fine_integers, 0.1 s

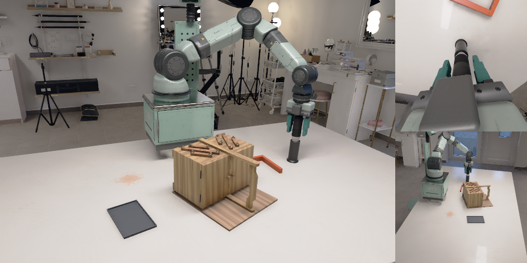R 262 417 134, 0 0 -100, -87 -49 0, 54. Camera 1160 -374 549, -87 35 -35, 37 93 2
26219,41732,13431,-27127,15825,-45,5364

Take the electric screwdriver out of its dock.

26223,41736,13429,-27113,15843,-48,1842
